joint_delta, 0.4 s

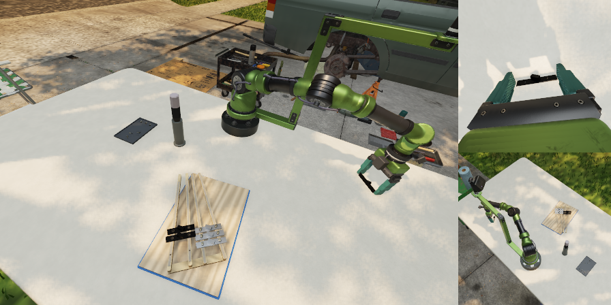R joints -64 70 52 58 -81 92 133, 50 553 13, 6 -7 -100, 78 62 0, 85. Camera 721 275 562, -66 -29 -69, -47 88 8

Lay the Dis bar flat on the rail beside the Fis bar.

R503501509499490508498494
